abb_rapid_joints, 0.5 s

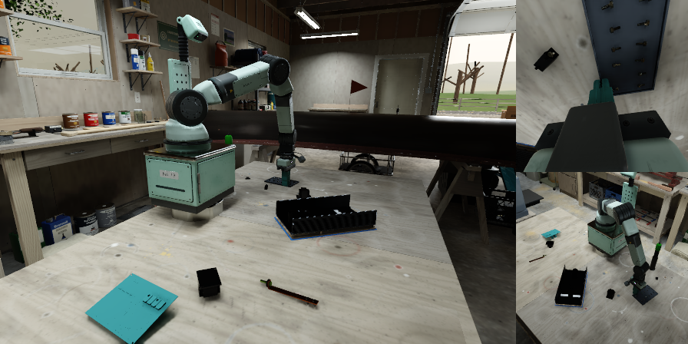R joints -54 63 17 96 -35 27 -77, 200 429 16, 0 0 -100, 16 99 0, 3. Camera 613 -800 418, -40 88 -26, 91 42 1
MoveAbsJ [-54.1,62.9,17.0,95.6,-34.8,26.6,-77.2], vmax, fine, tool0;
g_MoveTo 3.0;

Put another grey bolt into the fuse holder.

MoveAbsJ [-47.3,65.6,22.4,90.7,-41.3,32.1,-96.1], vmax, fine, tool0;
g_MoveTo 0.0;
